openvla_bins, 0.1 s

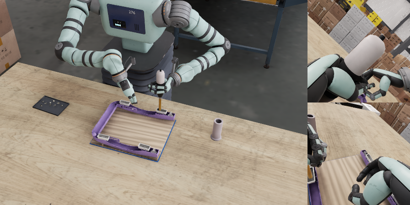R -81 -11 1541, 28 54 80, 29 75 -60, 2, tips 15 29 90, 15 50 91, 5 37 62. L -18 -68 1538, -99 7 -12, -14 -67 73, 0, tips 13 -31 102, 17 -37 103, 4 -35 101. Base. Camera 1132, 1 -77 -64

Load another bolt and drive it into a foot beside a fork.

128 128 128 128 128 128 7 128 128 128 128 128 128 128 128 128 128 129 129 128 128 128 0 128 128 128 128 128 128 128 128 128 128 128 128
